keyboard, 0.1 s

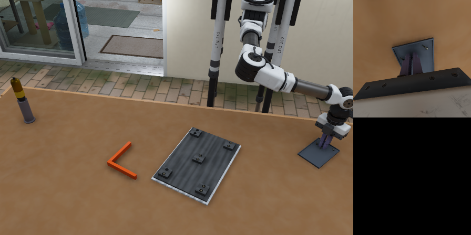R 599 895 902, -7 100 -6, 62 0 -78, 6. Base. Camera 1671, 1 64 77, 100 -1 0

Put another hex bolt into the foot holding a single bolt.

> r5 x6
